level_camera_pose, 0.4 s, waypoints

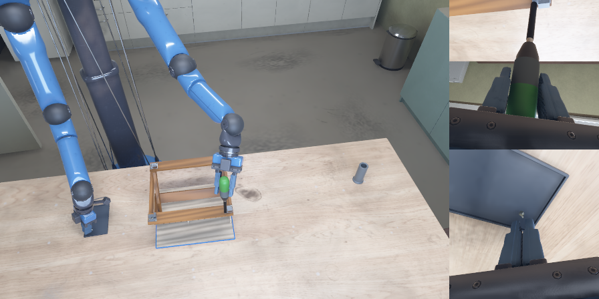R -599 1263 716, -19 97 -18, 69 0 -73, 6. L -28 953 676, -14 76 -63, 98 0 -22, 38. Base. Camera 2051, -2 74 67, 100 3 0
R350816429481597482569500427006 L493738419486576437598500478038 B500500500

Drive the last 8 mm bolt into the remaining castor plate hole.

R350816429481597483569500427008 L493739419486576437597500478029
